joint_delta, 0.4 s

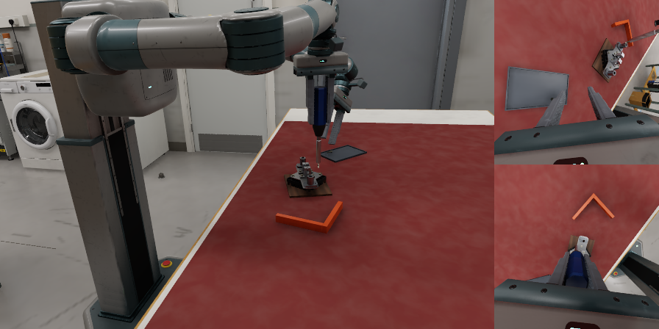R joints 90 15 -84 96 -90 95 -30, 579 11 219, 0 0 -100, -93 -37 0, 34. L joints 74 55 -90 86 -63 71 -6, 583 286 73, -18 -54 -82, -41 -72 57, 56. Torso joints 690. Base. Camera 672 -957 488, -28 88 -38, 96 27 -6

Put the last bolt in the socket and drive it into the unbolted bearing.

R477530488523478484533490 L565456422486428563818500 B500500500
